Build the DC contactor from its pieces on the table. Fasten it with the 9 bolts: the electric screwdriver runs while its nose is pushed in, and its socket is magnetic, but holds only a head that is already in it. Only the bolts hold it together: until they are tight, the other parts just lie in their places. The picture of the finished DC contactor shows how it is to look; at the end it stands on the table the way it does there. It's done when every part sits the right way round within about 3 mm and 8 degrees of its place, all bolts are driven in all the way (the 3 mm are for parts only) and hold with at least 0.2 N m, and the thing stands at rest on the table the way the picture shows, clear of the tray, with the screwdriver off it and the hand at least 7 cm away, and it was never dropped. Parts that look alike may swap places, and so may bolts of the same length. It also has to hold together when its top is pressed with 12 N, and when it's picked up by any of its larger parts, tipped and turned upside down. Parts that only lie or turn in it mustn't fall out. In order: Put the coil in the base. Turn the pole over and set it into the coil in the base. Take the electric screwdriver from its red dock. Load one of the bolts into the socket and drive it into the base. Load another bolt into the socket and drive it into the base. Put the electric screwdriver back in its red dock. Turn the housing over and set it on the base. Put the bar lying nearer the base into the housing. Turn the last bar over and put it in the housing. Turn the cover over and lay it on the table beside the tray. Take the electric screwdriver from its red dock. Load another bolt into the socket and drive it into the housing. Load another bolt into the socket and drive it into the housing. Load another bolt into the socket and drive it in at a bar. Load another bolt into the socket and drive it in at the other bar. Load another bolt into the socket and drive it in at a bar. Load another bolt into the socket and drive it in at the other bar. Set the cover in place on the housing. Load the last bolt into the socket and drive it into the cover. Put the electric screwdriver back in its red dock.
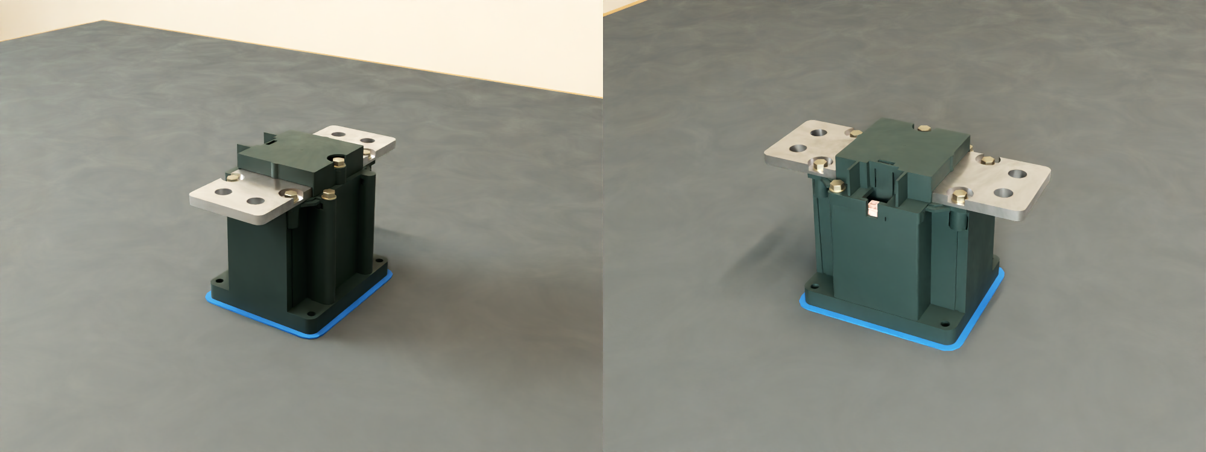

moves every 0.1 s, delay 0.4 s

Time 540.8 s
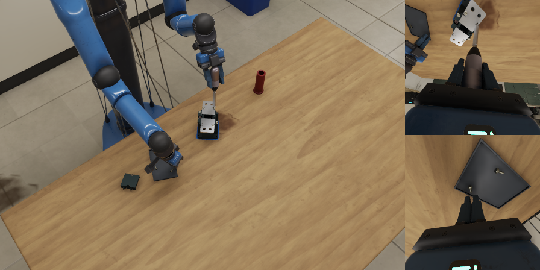C554 R471837455515596522418499557006e412763502 L511783509519588457591500540039e471773597

hold
hold
hold
hold
hold
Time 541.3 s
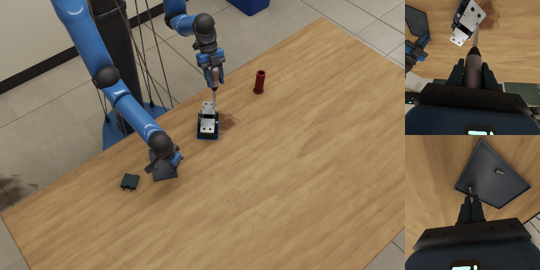C554 R471837455515596522418500557006e412763502 L511783509519588457591500540039e471773597

hold
hold
hold
hold
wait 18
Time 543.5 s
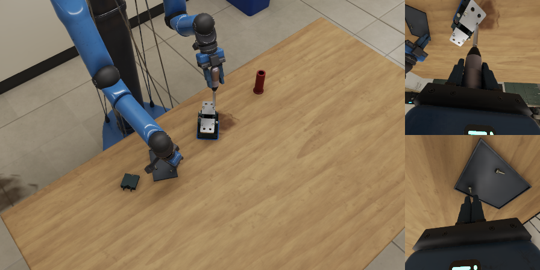C554 R471837455515596522418500557006e412763502 L511783509519588457591500540039e471773597

hold
hold
hold
hold
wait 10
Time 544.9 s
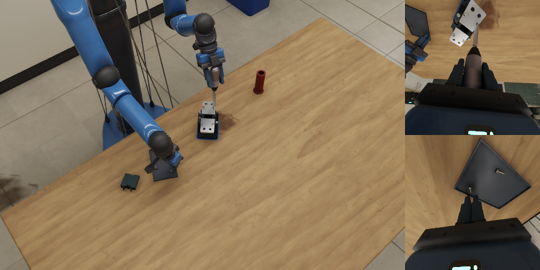C554 R471837455515596522418500557006e412763502 L511783509519588457591500540039e471773597

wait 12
R499500499
R498501498500502500500 L499499501
R498502497 L499500501
R498503497500502500500 L499501500
R499503497499502500500 L500501500
